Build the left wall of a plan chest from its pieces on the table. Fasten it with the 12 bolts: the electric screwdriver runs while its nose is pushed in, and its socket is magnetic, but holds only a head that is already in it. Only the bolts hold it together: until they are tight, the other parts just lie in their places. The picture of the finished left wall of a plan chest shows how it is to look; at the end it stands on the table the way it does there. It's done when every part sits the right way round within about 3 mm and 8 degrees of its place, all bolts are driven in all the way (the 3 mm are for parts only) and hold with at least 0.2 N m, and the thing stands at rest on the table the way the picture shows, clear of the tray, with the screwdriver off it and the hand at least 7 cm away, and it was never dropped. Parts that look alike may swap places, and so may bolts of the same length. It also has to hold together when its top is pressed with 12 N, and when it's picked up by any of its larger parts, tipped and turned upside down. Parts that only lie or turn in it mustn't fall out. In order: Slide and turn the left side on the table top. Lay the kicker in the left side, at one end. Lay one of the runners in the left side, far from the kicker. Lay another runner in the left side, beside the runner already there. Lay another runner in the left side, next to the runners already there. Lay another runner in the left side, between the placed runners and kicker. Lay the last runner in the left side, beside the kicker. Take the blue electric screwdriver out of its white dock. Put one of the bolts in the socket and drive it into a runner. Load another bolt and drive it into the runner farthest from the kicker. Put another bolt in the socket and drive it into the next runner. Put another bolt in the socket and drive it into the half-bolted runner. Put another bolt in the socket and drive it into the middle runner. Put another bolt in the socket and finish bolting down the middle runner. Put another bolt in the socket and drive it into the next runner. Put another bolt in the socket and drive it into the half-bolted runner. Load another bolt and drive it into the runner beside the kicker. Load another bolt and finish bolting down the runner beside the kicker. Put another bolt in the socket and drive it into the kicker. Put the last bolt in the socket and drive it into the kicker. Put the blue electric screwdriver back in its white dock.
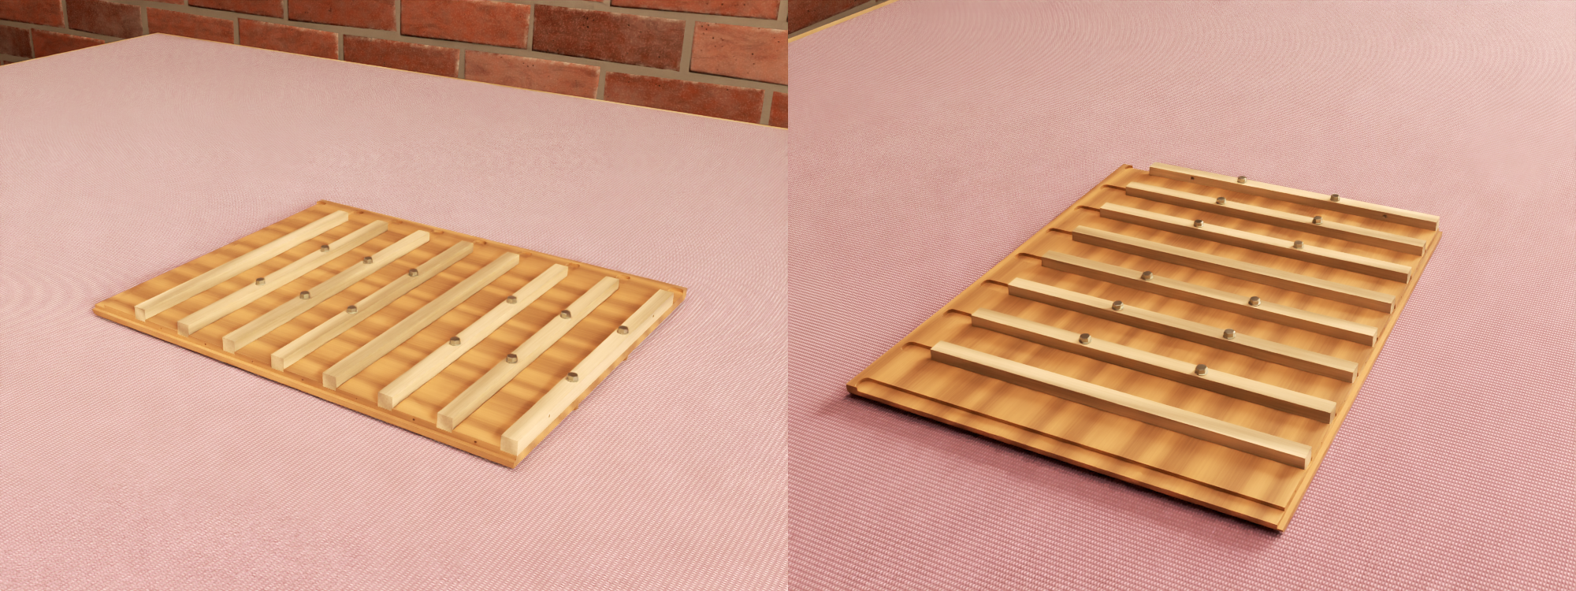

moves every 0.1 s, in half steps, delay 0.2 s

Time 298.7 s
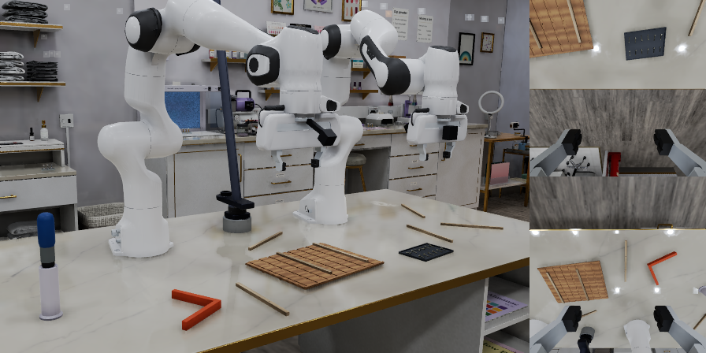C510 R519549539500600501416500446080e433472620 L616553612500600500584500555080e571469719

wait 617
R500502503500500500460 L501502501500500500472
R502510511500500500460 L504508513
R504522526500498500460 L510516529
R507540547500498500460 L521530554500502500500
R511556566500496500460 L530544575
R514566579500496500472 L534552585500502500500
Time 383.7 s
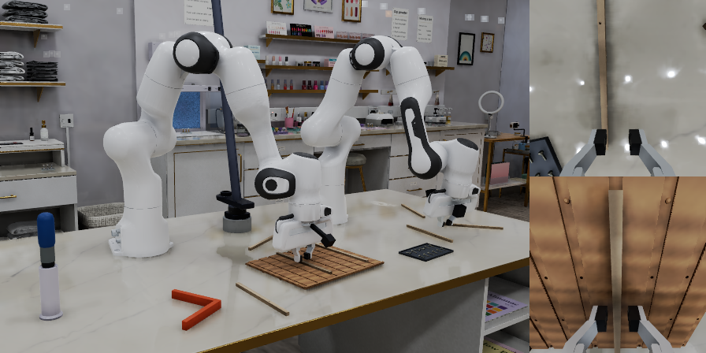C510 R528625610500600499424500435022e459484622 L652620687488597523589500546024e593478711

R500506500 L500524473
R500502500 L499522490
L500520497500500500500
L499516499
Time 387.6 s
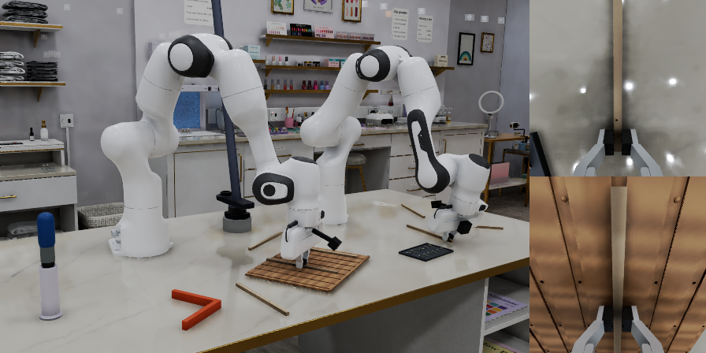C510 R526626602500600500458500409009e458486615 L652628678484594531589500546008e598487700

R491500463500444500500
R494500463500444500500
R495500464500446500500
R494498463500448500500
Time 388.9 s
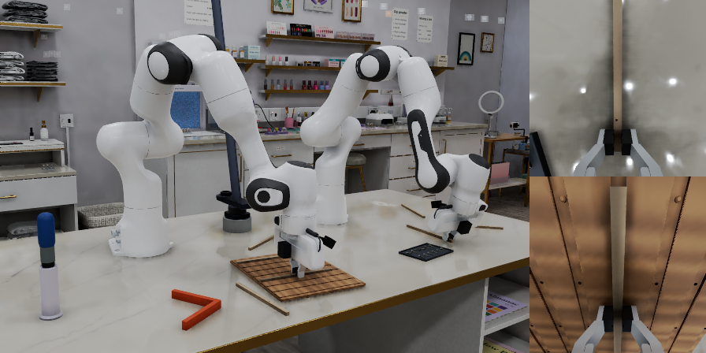C510 R523627586500600501544501410009e450489601 L652628678484594531589500546008e598487700

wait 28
R500500500500500500515 L500500500
R500500500500500500513 L500496500
L499488501
R500498500 L495472497
L491458490500498500500
R500498500 L476454470499496501500
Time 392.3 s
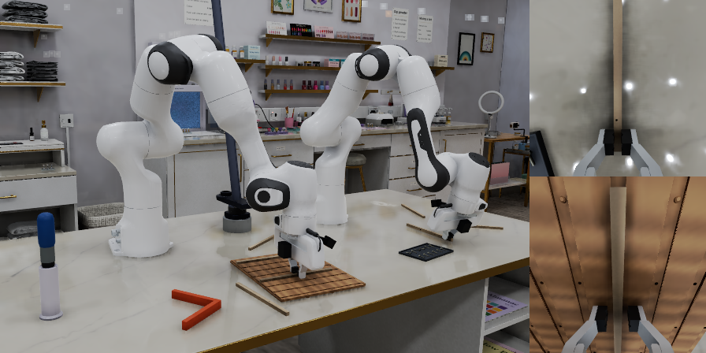C510 R523627586500600501544501410022e450489601 L651626678484594531589500546008e597486700

R500496500 L460458455497492503500
R500484500 L444466437494490503500
R500472500 L437472427490486504500
R503450500500502500500 L433476423488486508500
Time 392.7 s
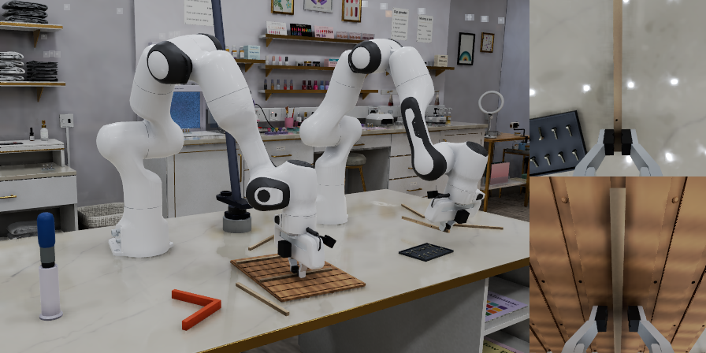C510 R523626586500600501544501410022e450489601 L645618671482594528587501549008e592481704

R504432499501506499505 L433476423487484509500
R507414499503512500500 L431472422485484511500
R508406500504520499500 L428470422484484512500
R515398505507532499497 L429468421482484513500
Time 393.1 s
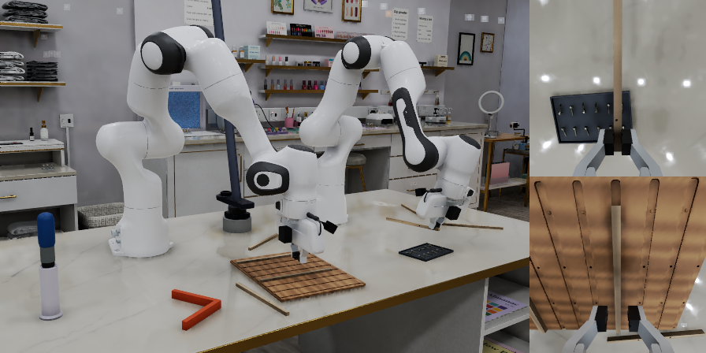C510 R523614586501600501542501409023e445483605 L631612655476595518581510558008e587478705

R522396507513542499500 L429468418482484513500
R536404511520552498500 L431470420481484515500
R546418512527562497500 L429472421479484516500
R554444516540564497500 L429472421481484517500
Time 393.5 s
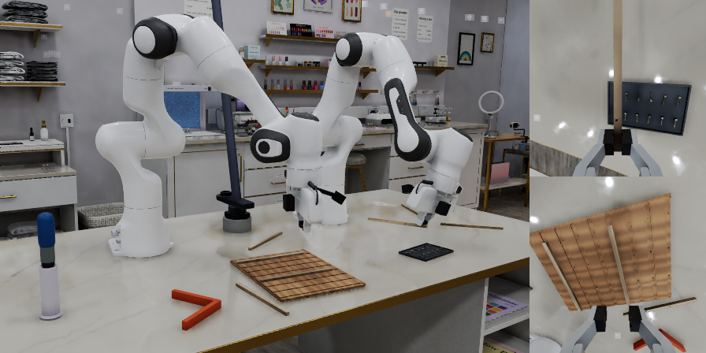C510 R527593587503600508518507402024e437474615 L616606639466594503572524565008e583476706

R560466516548560494500 L428468420479484519500
R567480518560550492500 L429466418479484519500
R574480523564540488500 L431468417479482521500
R568484522562526485500e510546421 L431470417477484523500
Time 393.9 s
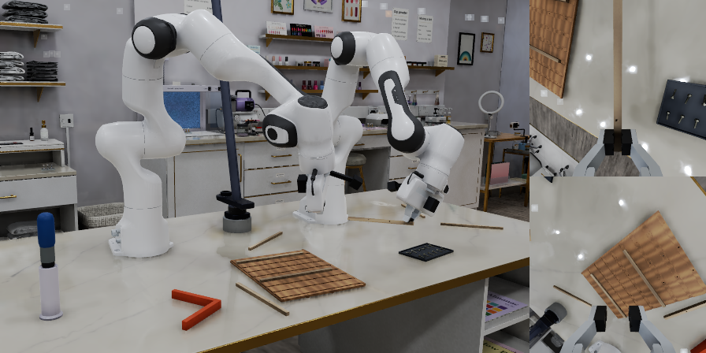C510 R539583591515593533476535410024e436474615 L601600622455588486560541568008e580475706

R559488527550514484500 L434472420477484523500
R541506528532508490500 L435472424477484523500
R528522528514502495500 L440472430480486523500
R516528524 L453478445485490519500
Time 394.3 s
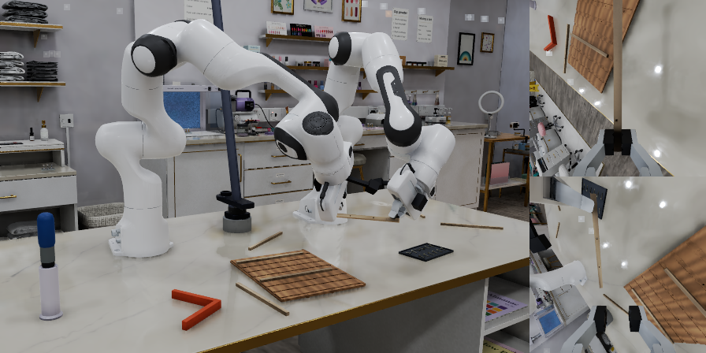C510 R552579596530573562467569435024e439482601 L586593606445577468544560567008e578476704

R508520515 L469486463489492512500
R504508507 L485492481
L497498494497498503500
hold
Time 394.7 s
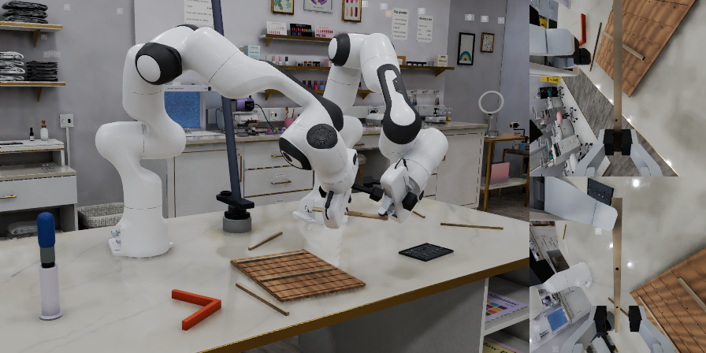C510 R555584600531570564468571438024e442486598 L577589595439567457533570563008e578478701

hold
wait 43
R501502501
R501506504
R502512509
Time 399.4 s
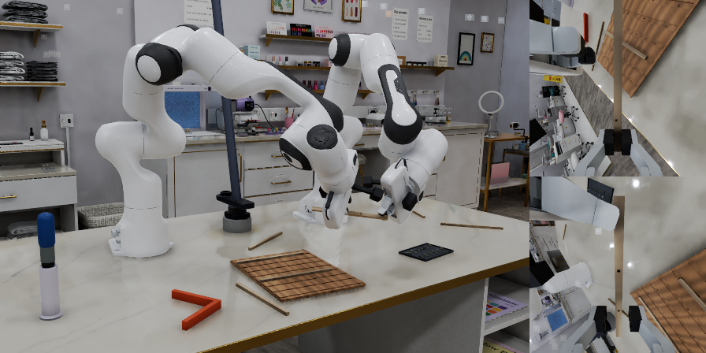C510 R555584600531570564468571438024e442486598 L577589595439566456532571563008e578478700

R505516512
R505516514
R506514513
R505512512
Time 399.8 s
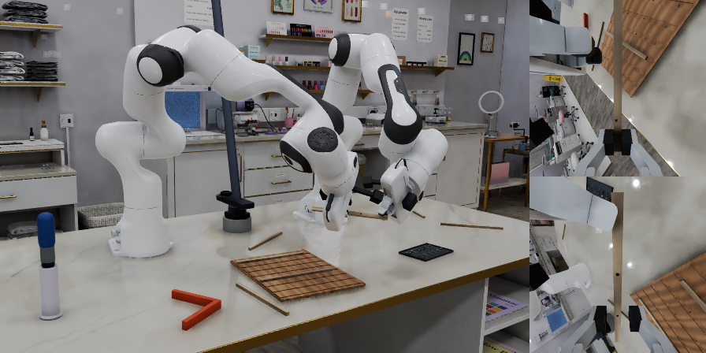C510 R556586601531570564468571438024e443487597 L577589595439566456532571563008e578478700

R505510509
hold
hold
R500500500
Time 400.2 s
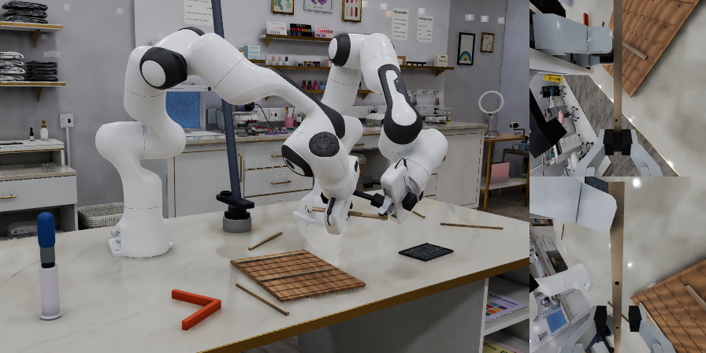C510 R557588604531570564468571438024e444489596 L577589595439566456532571563008e578478700

R500500500499500501476
hold
hold
hold
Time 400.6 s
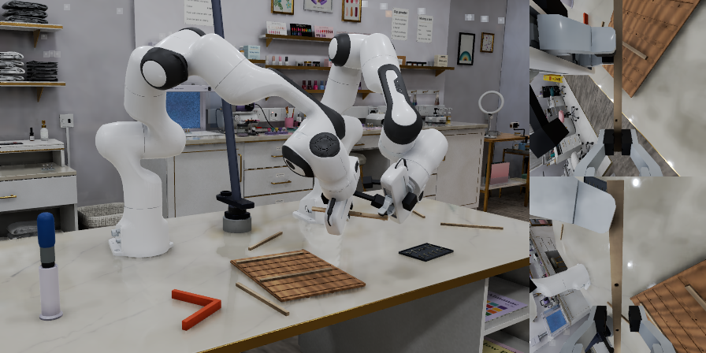C510 R557589604531571564468571437017e444489597 L577589595439566456532571563008e578478700

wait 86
L500500500500500500517
hold
hold
hold
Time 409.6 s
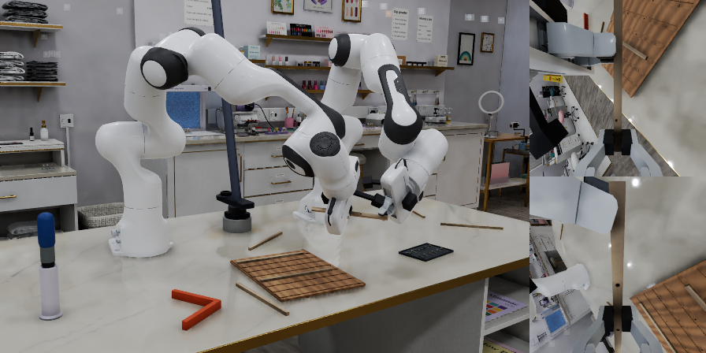C510 R557589604531571564468571437008e445489597 L577589595439566456532571563008e578478700

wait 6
L501500501
L505494506
R499502499499500499500 L512486511
R495508491493496498500 L520476517
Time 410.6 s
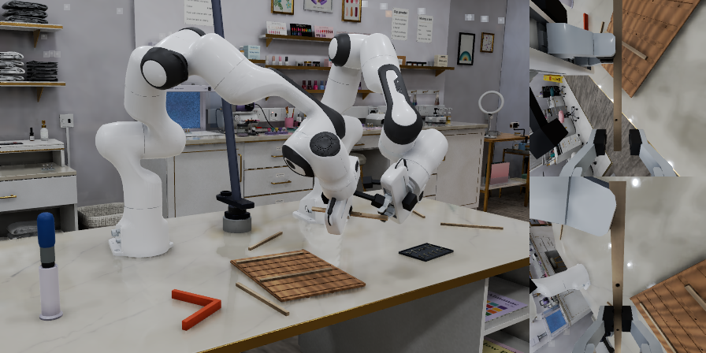C510 R557589604531571564468571437008e445489597 L577589595439566456532571563025e578478700

R488516478483490499500 L526472523499504496528
R478530455466478498500 L517476528491514487500
R468544434451468499500 L498490534484528476500
R462552421443460500500 L475504535476542465500
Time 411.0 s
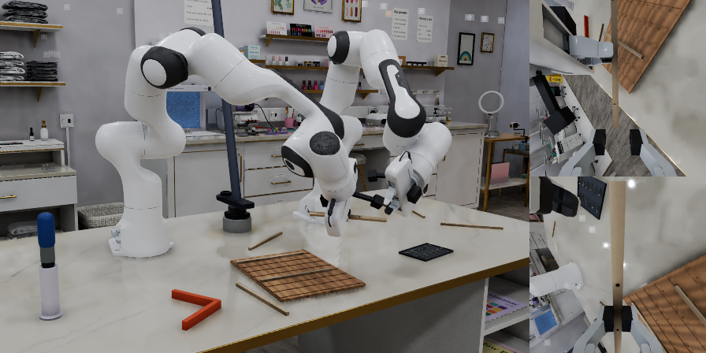C510 R555591601528576559472565430008e445488597 L581584599440567457535571561033e577476704

R461554417445456501500 L461516537470554454500
R461554414447454504500 L452522540467562451500
R459554416452452506500 L452524543469566450500
R459548418457450506500 L454522541471566453500
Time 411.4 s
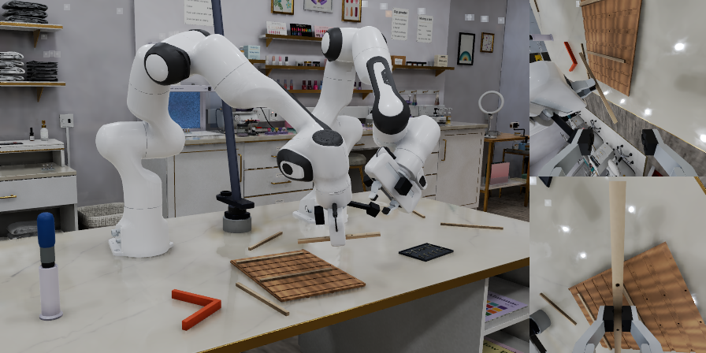C510 R548601587517592536494538408008e447488600 L577585606445573461564568536053e573472710

R461546420464452508500 L454522541473568455500
R466546429471458507500 L452522543474570456500
R472552445480466507500 L451520541477572459500
R482550465488478505500 L452522540478572461500
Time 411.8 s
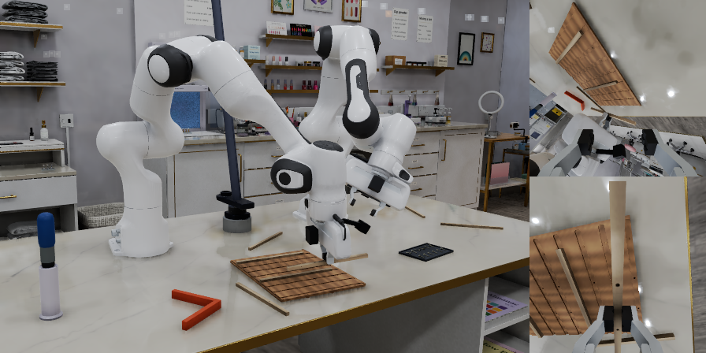C510 R539612568503600509531507405008e450490599 L567590616456584469589539477053e568470713

R492544483494488503500 L452522540481574464500
R498530491 L451522541482576465500
R497520500 L451522541483576467500
R499508501 L454522544485576468500
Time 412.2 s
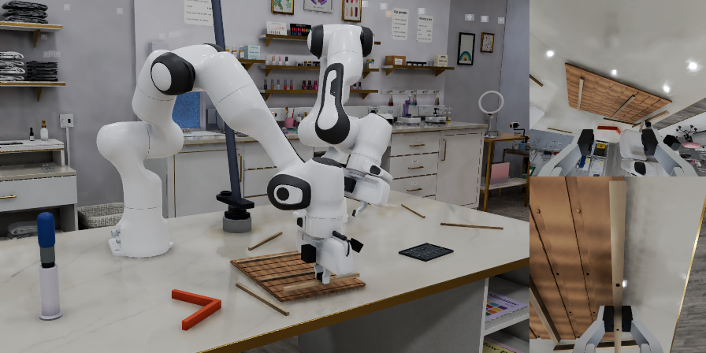C510 R536622561500600501544501410008e453495596 L557595624466591476569507428053e563469716

L455522543487578471500
L455522543489580472500
L454522541490580474500
L454522541491580475500
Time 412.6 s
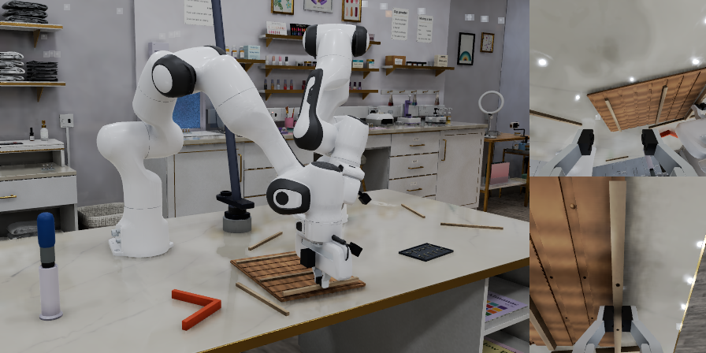C510 R536623561500600501544501410008e454497595 L547599633475595482518487403053e559468718

L454522541493580477500
L452520543494580478500
L451514541495582480500
L454510541497582481500
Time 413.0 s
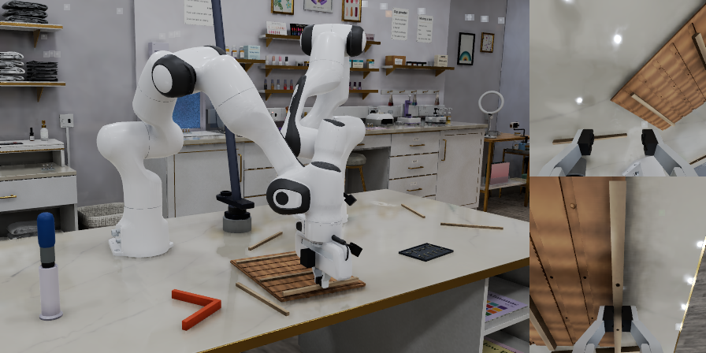C510 R535623561500600501544501410008e454497595 L537604642484598488457483411053e556468719

L454510541499582484500
L454512541501582486500
L455514543502584487500
L457518542502584490500
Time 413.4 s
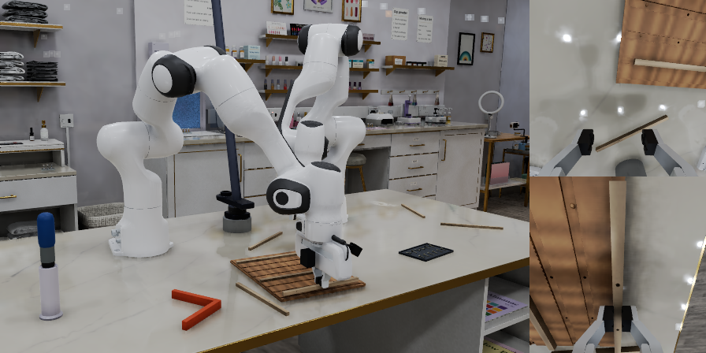C510 R535623561500600501544501410008e454497595 L528606649491599493416489446053e554468720

L455522540502582490500
L455530540502580493500
L457532536503574495500
L467528527503556497500
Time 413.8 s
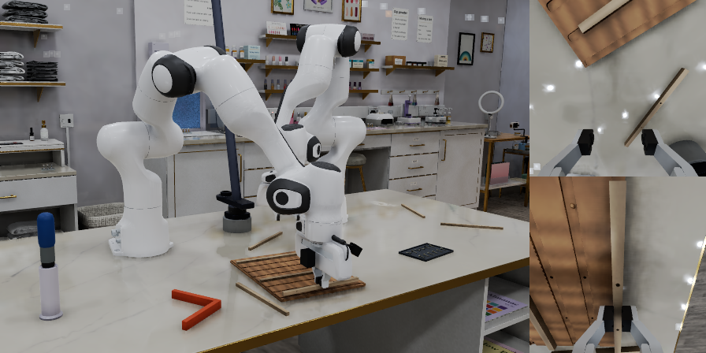C510 R535623561500600501544501410008e454497595 L518610660498600498401499513053e553468719

L479520516501538499500
L491512508501518501500
hold
hold
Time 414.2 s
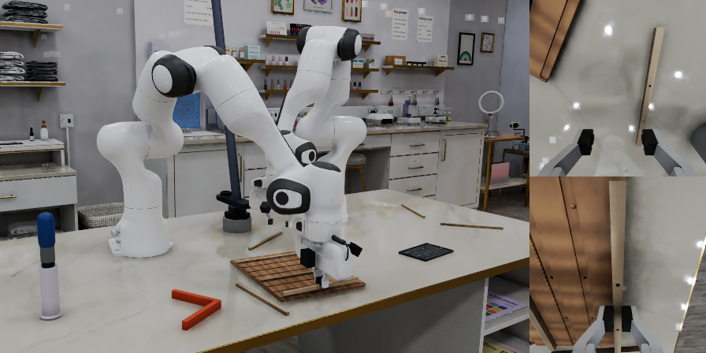C510 R535623561500600501544501410008e454497595 L512615665501600500413501549053e552470712

L500500500
hold
hold
hold
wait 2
